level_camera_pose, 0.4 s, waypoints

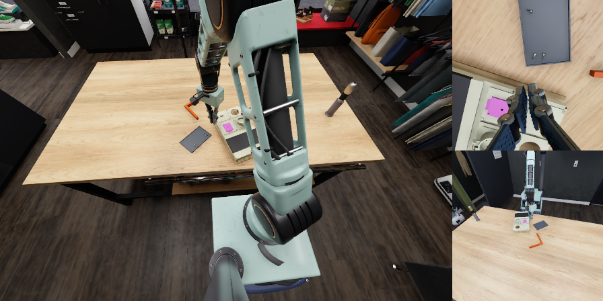R -62 563 500, 0 100 0, -85 0 53, 5. Base. Camera 1428, 0 87 50, 100 0 0
R484641375500600500415500553005 B500500500

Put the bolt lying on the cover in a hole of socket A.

R495641381501600500460500592000
